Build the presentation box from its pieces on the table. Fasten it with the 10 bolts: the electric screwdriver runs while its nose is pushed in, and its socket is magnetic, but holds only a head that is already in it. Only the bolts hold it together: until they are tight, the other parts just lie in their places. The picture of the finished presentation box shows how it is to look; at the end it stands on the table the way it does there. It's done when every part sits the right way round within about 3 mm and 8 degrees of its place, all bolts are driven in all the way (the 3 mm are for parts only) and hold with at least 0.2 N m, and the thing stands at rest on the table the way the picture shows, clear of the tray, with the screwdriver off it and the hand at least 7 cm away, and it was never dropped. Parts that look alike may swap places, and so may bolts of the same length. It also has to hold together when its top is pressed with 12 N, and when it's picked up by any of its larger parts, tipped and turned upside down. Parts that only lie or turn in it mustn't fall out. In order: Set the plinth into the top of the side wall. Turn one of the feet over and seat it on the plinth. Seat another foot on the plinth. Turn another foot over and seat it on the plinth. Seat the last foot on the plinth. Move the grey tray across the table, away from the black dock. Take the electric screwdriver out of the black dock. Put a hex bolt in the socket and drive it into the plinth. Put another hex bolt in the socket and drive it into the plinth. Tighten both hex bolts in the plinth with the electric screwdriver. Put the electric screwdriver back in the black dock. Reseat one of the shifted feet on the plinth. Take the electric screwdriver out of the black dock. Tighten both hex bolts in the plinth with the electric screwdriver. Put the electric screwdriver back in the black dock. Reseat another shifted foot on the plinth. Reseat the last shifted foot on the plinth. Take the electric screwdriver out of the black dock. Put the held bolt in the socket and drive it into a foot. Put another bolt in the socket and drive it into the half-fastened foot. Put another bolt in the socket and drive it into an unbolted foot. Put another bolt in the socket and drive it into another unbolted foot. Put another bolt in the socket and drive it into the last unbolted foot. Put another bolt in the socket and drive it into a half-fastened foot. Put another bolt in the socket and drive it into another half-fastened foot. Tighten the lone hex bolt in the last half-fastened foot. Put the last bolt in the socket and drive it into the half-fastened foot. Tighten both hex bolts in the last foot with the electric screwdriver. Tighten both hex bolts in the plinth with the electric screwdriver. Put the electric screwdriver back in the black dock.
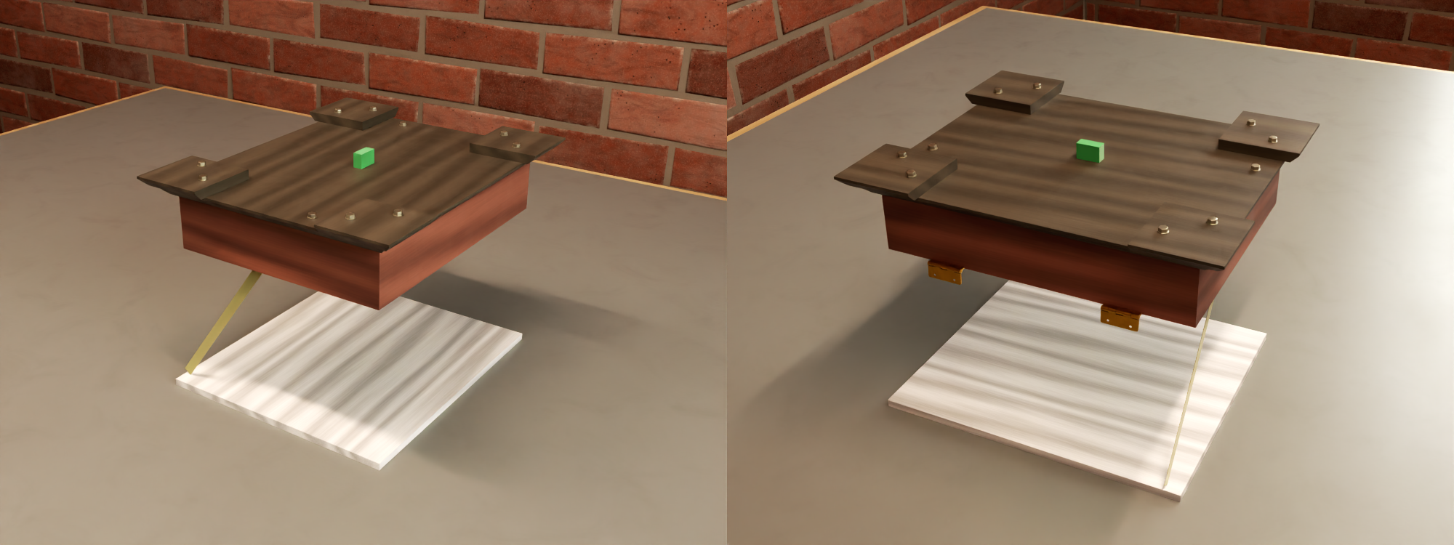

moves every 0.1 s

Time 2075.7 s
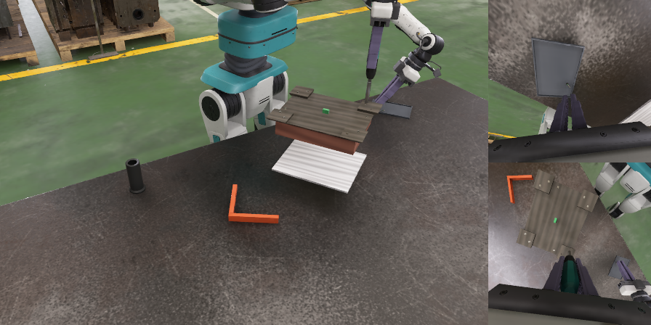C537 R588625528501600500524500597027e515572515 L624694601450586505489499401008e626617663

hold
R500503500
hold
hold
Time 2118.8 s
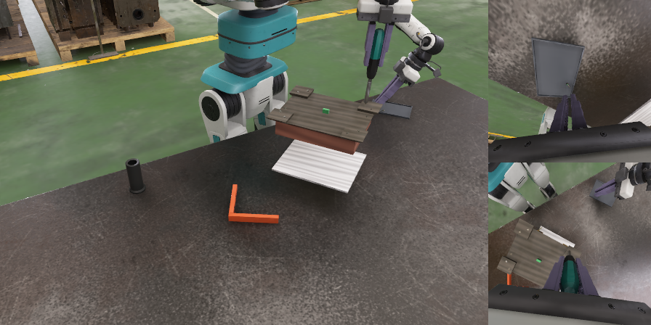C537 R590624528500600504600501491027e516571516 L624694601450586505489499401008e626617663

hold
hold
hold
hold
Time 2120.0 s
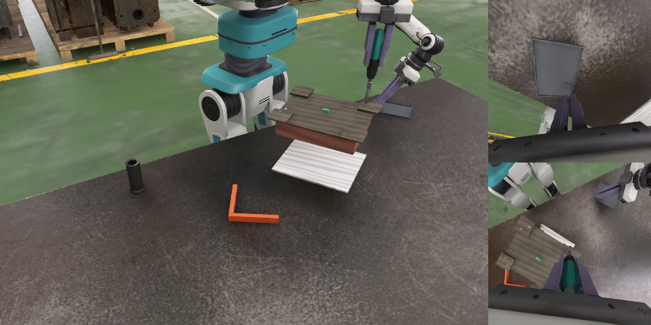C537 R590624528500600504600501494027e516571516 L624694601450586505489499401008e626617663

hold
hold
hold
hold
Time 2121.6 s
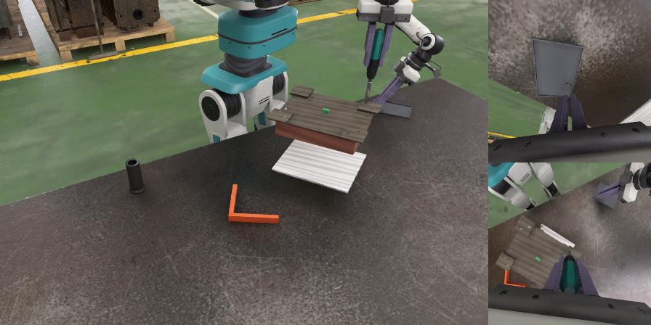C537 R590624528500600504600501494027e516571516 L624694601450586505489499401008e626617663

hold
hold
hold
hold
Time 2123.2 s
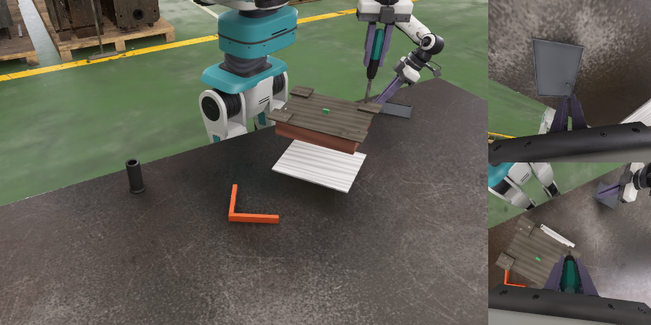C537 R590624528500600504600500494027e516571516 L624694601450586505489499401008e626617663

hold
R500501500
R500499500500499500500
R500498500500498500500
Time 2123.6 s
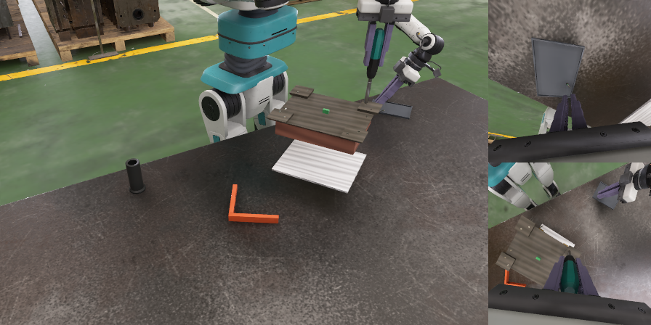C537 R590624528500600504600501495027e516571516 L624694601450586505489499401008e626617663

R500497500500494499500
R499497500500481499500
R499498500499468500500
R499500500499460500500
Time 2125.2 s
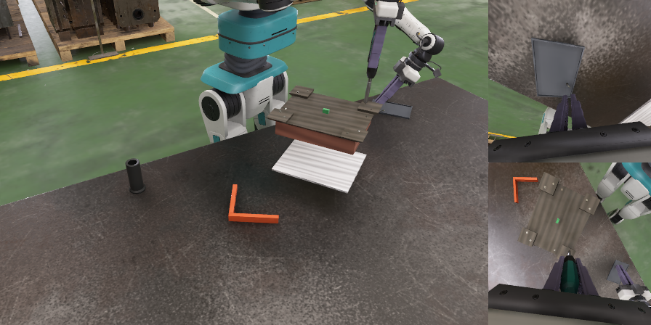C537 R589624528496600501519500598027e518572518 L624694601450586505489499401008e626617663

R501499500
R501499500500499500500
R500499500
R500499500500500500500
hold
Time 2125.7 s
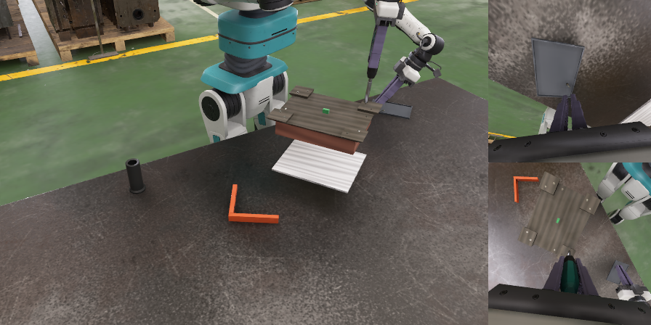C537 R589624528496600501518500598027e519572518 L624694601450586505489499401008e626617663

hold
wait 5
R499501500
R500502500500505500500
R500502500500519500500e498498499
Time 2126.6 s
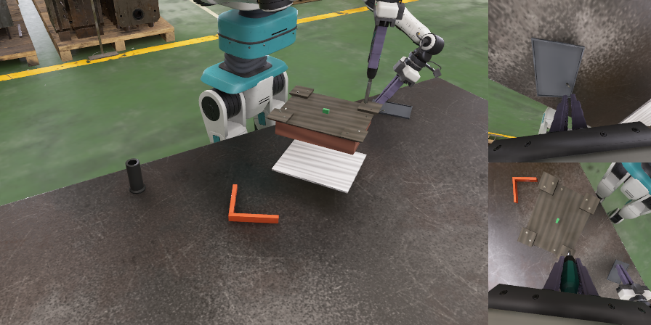C537 R589624528496600501522500598027e519572518 L624694601450586505489499401008e626617663

R500503501500530500500
R500503500500533500500
R500503500500533500500
R500503500500534500500
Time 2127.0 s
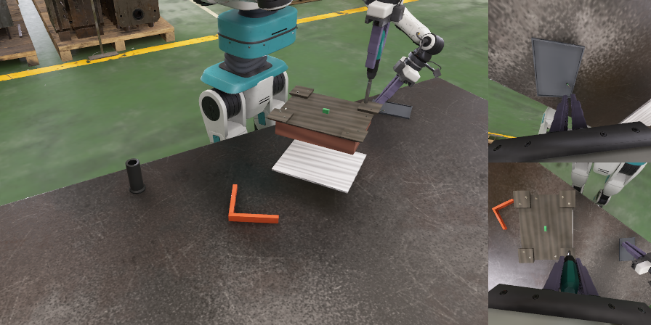C537 R589624528497600502564500577027e518571517 L624694601450586505489499401008e626617663

R500503500500534500500
R499502499500534500500
R499501499500534500500
R500501499500534500500
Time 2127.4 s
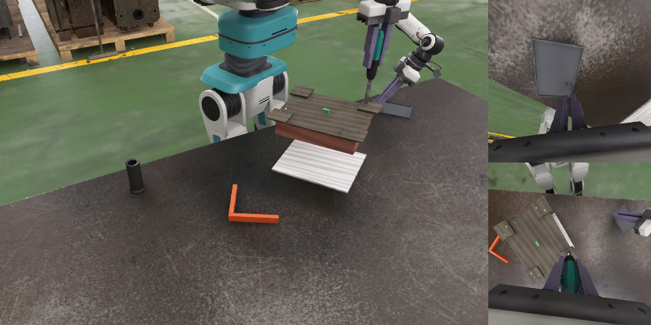C537 R589625528499600504594500535027e516571516 L624694601450586505489499401008e626617663

R500501499500533501500
R500501500500533500500
R500501500500534500500
R501500500500534500500
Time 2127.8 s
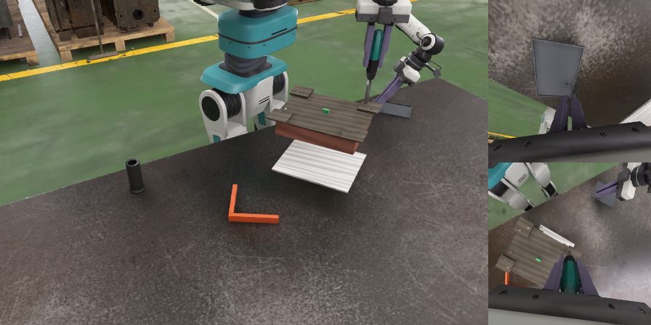C537 R589625527501600504599500484027e515571515 L624694601450586505489499401008e626617663

R501500500500533501500
R500500500500533500500e497495499
R499500500500533500500
R499500500500533500500
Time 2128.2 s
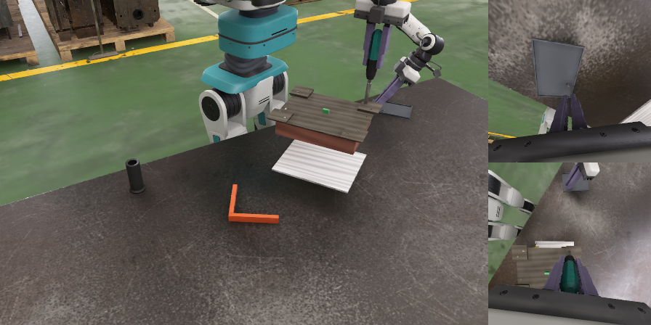C537 R589625527503600503578500438027e514570515 L624694601450586505489499401008e626617663

R500501499500534500500
R501501499500534501500
R501501499500533501500
R501501499500533500500
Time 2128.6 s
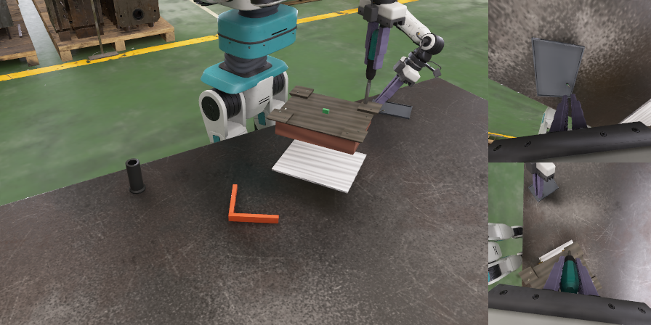C537 R589625527504600502537500407027e514569515 L624694601450586505489499401008e626617663

R500501499500533500500
R500501500500533500500
R500501501499533500500
R500501501499534500500
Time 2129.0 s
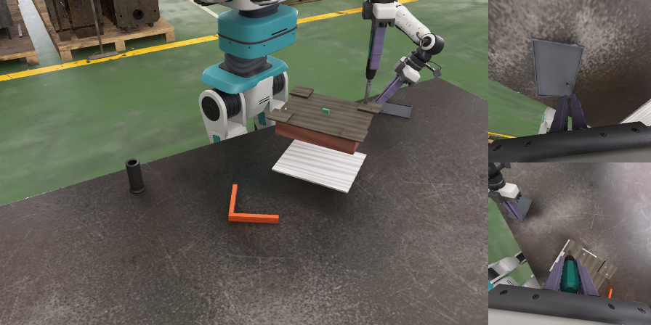C537 R589625527504600499487500401027e513567515 L624694601450586505489499401008e626617663

R499501500500534500500
R499501499501533500500
R499501499501533500500
R500501499500534500500
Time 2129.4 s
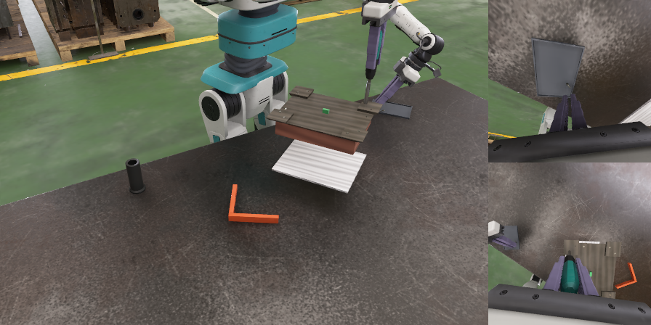C537 R589625527504600498440501420027e513566515 L624694601450586505489499401008e626617663

R500501500500534501500e503493504
R500501500500533501500
R500501500500533500500
R500501500500533500500
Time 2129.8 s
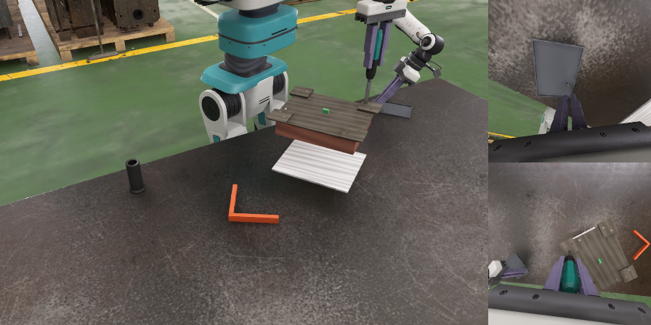C537 R589625527502600496408500461027e514564517 L624694601450586505489499401008e626617663

R500501500500533500500
R499501500500533500500
R499501500500534500500
R499502499500534500500
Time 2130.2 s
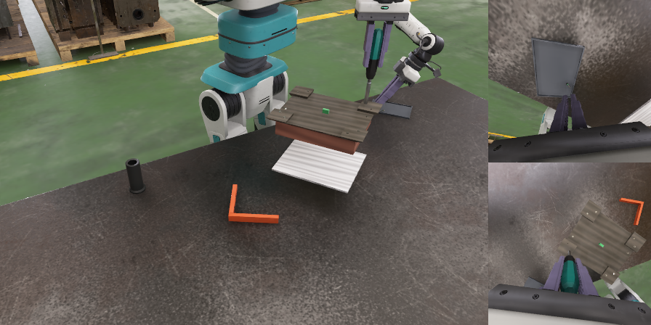C537 R589625527500600496401501511027e515563518 L624694601450586505489499401008e626617663

R500501499500533501500
R500501499500533501500
R500501500500533500500
R499501500500533500500
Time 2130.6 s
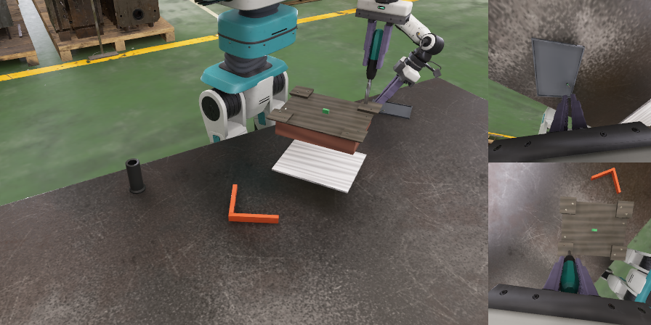C537 R589625527498600497419500558027e516562519 L624694601450586505489499401008e626617663

R499501501500528500500
R500501501500515501500
R500501500500504501500
hold
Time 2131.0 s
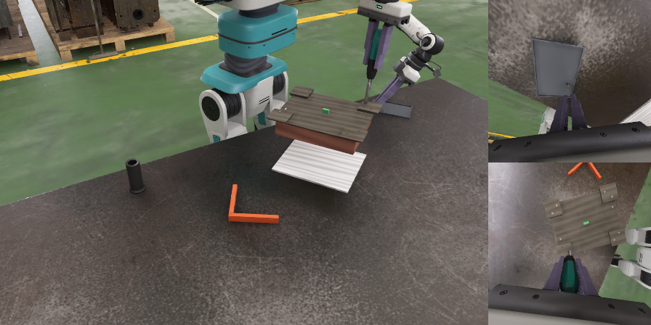C537 R589625527497600497437500577027e517561519 L624694601450586505489499401008e626617663

hold
hold
R500500500
R500498500
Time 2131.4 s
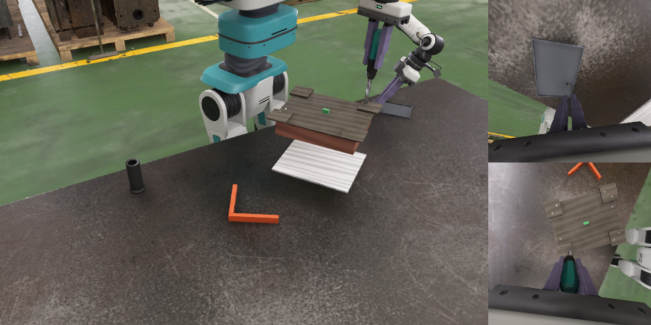C537 R589625527497600497437500577027e516561519 L624694601450586505489499401008e626617663

R500496500500498500500
R499495500500495500500
R500495500500483500500
R500497500501469501500
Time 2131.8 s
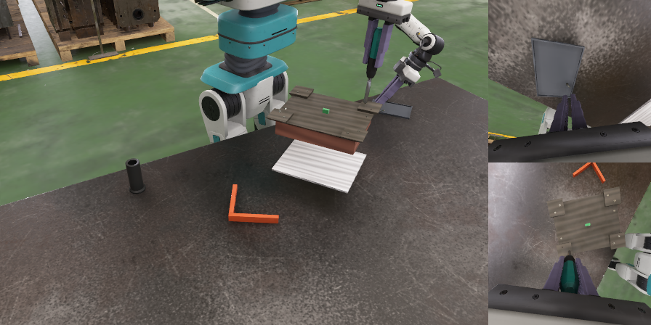C537 R589624527497600497427500569027e516561519 L624694601450586505489499401008e626617663

R501499500502459501500
R500499500502454501500
R499499500502452501500
R500499500502451501500
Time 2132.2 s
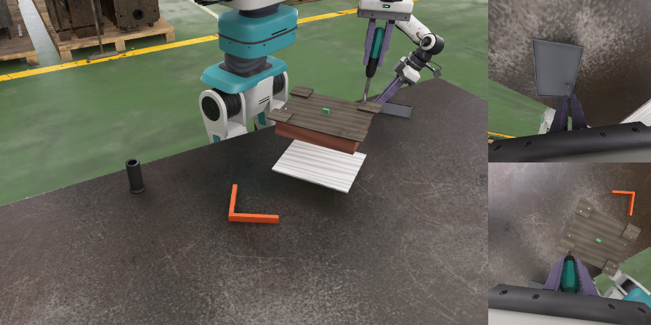C537 R588624527497600498400497508027e517563519 L624694601450586505489499401008e626617663

R500499500502451501500
R500500501502451501500
R500499500502451501500
R500499500502451501500
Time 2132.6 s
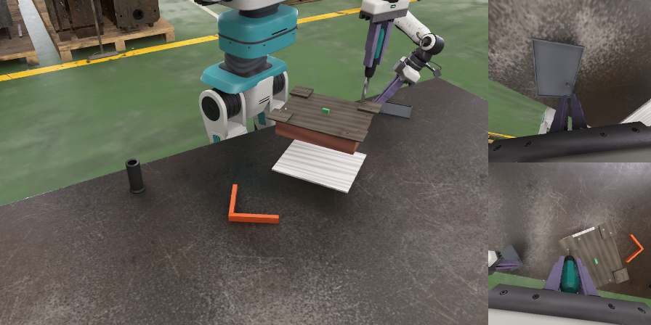C537 R588624527496600498422496437027e517565519 L624694601450586505489499401008e626617663

R500499500502451500500
R500500501502450500500
R500499501502450501500
R500499501502451501500
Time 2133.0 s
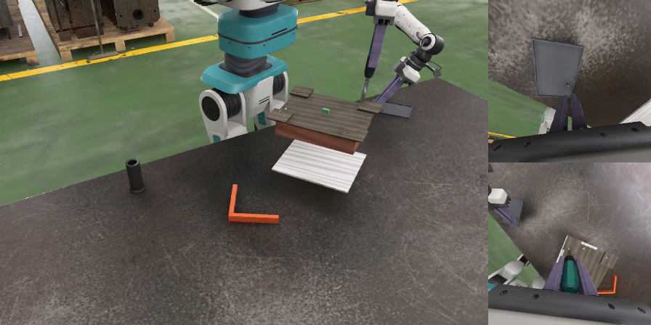C537 R589624527496600499487498401027e518567518 L624694601450586505489499401008e626617663

R500499500502451501500
R500499500502451501500
R500499500503451500500
R500500500503451500500
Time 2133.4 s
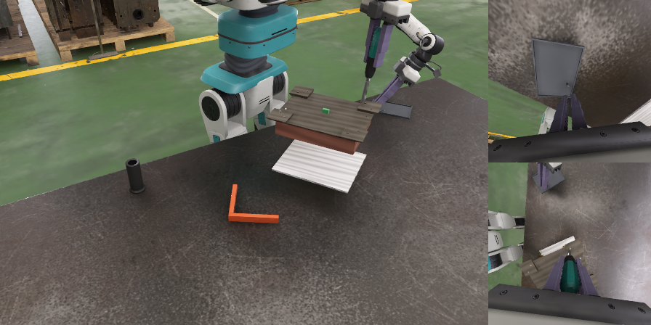C537 R589624527496600499558502419027e518569518 L624694601450586505489499401008e626617663

R500499500502451501500
R500499500502451501500
R500499500502451500500e499499500
R499500500502451500500
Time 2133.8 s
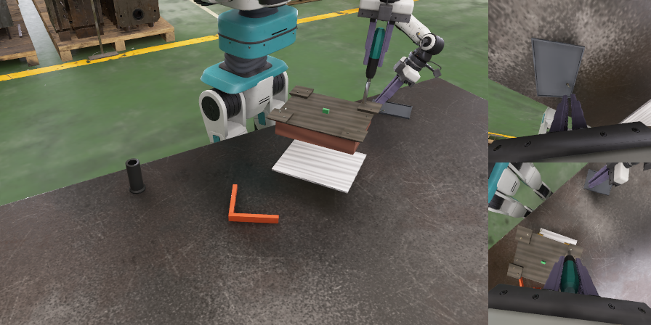C537 R589624527496600500598504481027e518569518 L624694601450586505489499401008e626617663

R500499501502451500500
R500499501502450500500
R500499500502450500500
R499499500502451500500
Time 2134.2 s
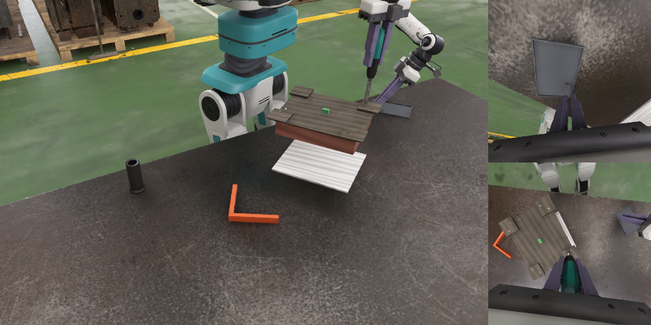C537 R589624527496600500584503554027e518570518 L624694601450586505489499401008e626617663

R499499500502452500500
R500499500502453500500
R500499500502461500500
R500499500501474500500
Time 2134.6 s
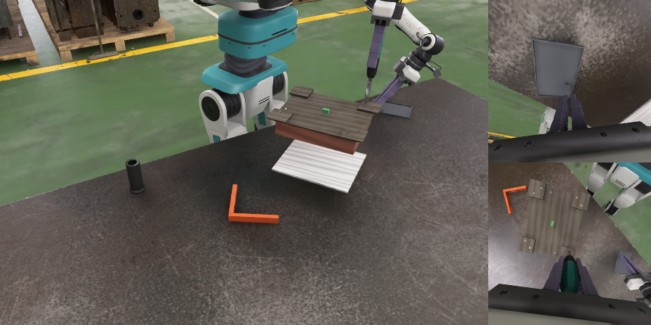C537 R589624528496600501532500595027e518572518 L624694601450586505489499401008e626617663

R500499500500486500500
hold
R500499500500499500500
hold
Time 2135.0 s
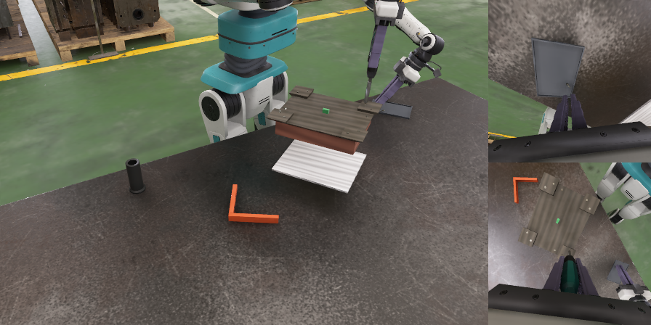C537 R589624528496600501519500598027e518572518 L624694601450586505489499401008e626617663

R500500500
hold
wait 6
R500500500
R500501500500501500500
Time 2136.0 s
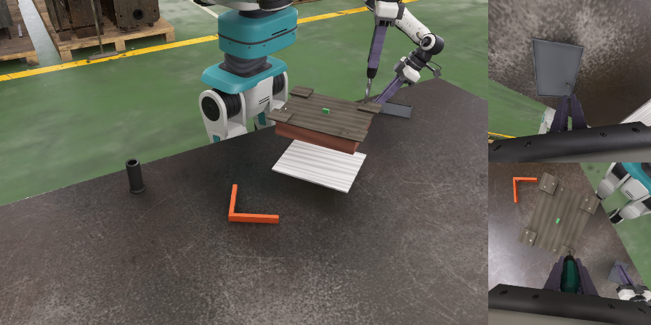C537 R589624527496600501519500598027e518572518 L624694601450586505489499401008e626617663

R500502501500513500500
R501503502500526500500
R501503502500532500500
R501502501500534500500
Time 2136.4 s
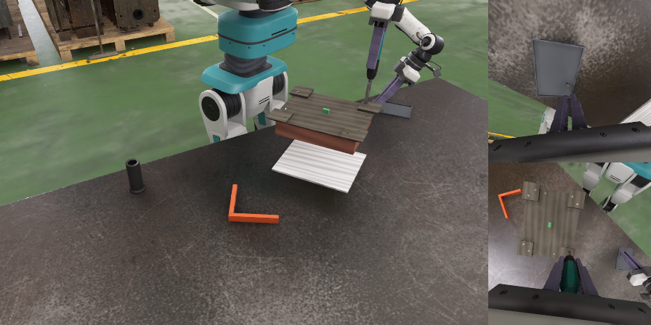C537 R589625528496600502550501587027e518572518 L624694601450586505489499401008e626617663

R500500501500533500500
R499500500501533500500
R499500500501533500500
R500500500500533500500
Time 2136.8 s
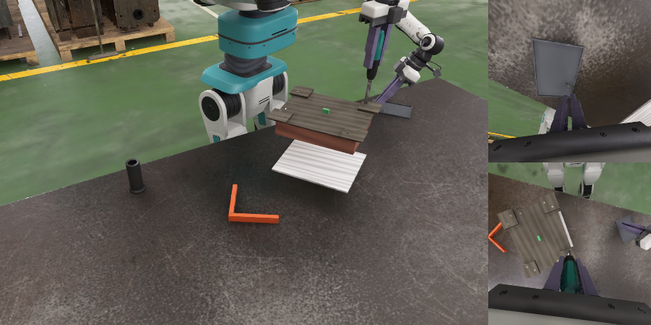C537 R589625528498600504586500551027e517572517 L624694601450586505489499401008e626617663

R500500500500534500500
R501500499500534500500
R501500499500533500500e497496499
R500500500500533500500
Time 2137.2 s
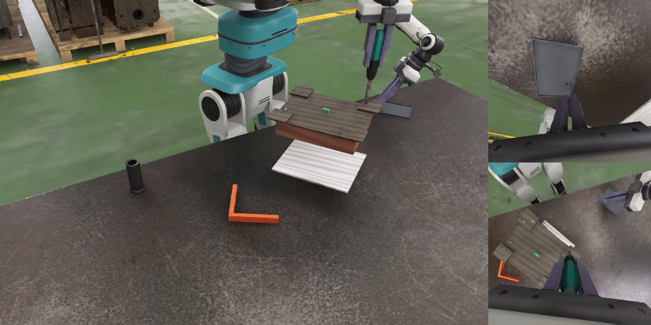C537 R589625528500600504600500502027e516571516 L624694601450586505489499401008e626617663

R500500500500533500500
R500501500500533500500
R500501500500534500500
R500501500500534500500
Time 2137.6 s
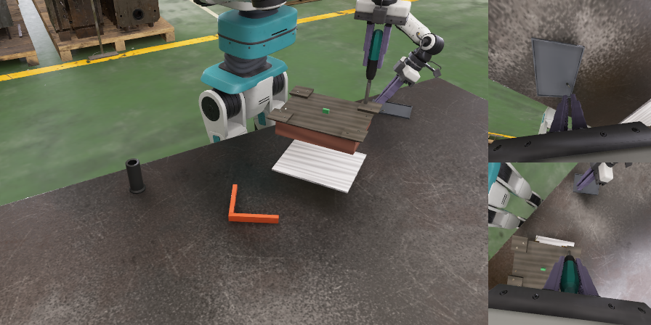C537 R589625527502600504588500452027e514571515 L624694601450586505489499401008e626617663

R500501500500533500500
R500501499500533500500
R500501498500534500500
R501501498500534500500
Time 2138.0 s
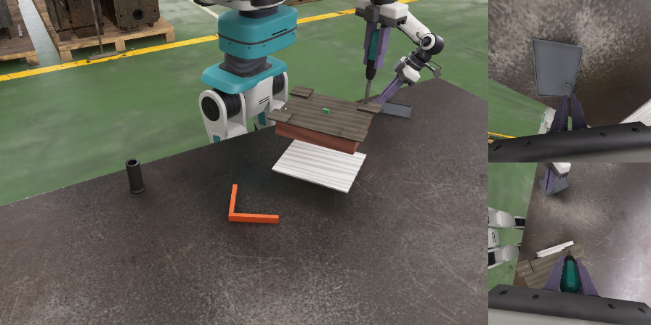C537 R589625527504600502553500415027e513570515 L624694601450586505489499401008e626617663

R501501499500533500500
R501501500500533500500
R501501500500533500500
R501501500500533500500
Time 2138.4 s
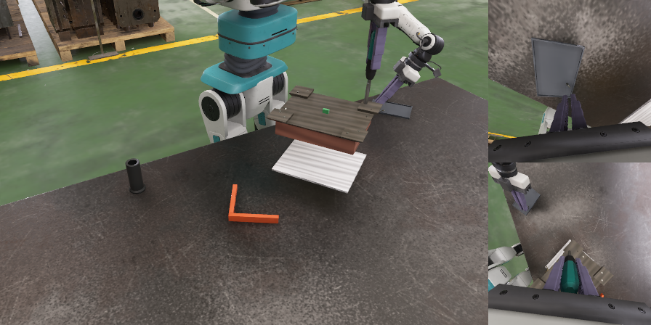C537 R589625527504600501504500400027e513569515 L624694601450586505489499401008e626617663

R500501500500534500500
R500501500500534500500
R500501499500533500500e500494501
R499501499500533500500
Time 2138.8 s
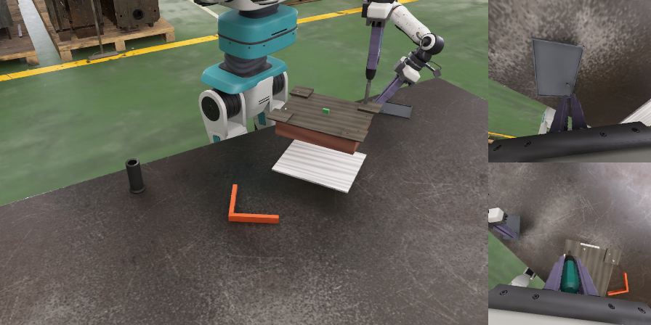C537 R589625527504600498454500411027e513567515 L624694601450586505489499401008e626617663

R499501499500533500500
R500501499500533500500
R500501499500534501500
R500501500499534501500
